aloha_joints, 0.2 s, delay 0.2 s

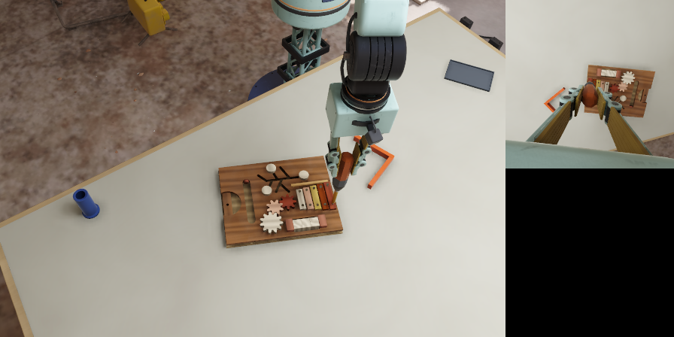R joints 33 51 97 0 33 -6, 714 -451 227, 0 0 -100, -46 -89 0, 33. Torso joints 295. Base. Camera 1098 -936 1103, -47 29 -83, 54 84 -1
[0.582, 0.888, 1.686, -0.007, 0.578, -0.105, 0.19, 0.295, 0.000, 0.000, 0.000]

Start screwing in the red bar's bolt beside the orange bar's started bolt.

[0.581, 0.894, 1.686, -0.010, 0.571, -0.123, 0.00, 0.295, 0.000, 0.000, 0.000]
